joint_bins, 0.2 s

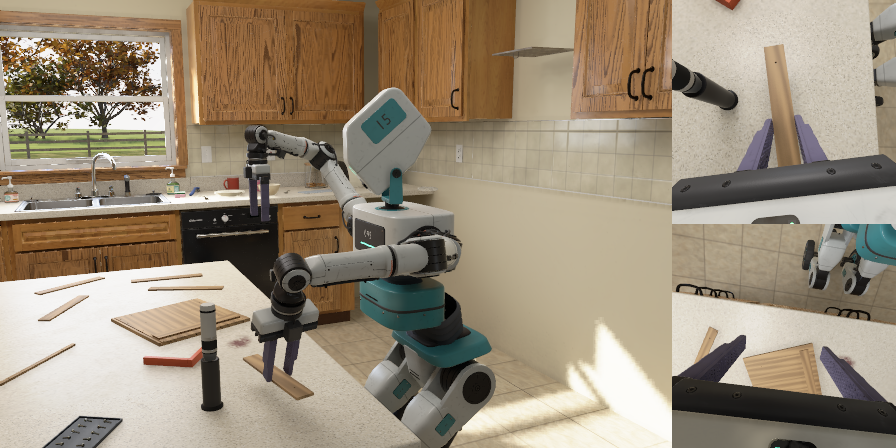R joints -13 136 36 90 -44 103 -154, 383 -333 311, 0 0 -100, 0 100 0, 128. L joints 108 54 -113 58 -54 87 -80, 546 389 79, 2 -39 -92, -99 -15 5, 37. Torso joints 202. Base. Camera 886 1558 594, -37 -91 -16, -92 38 -1

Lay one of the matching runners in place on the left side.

128 128 128 128 128 128 128 255 150 131 124 157 120 132 193 1 128 128 128 128
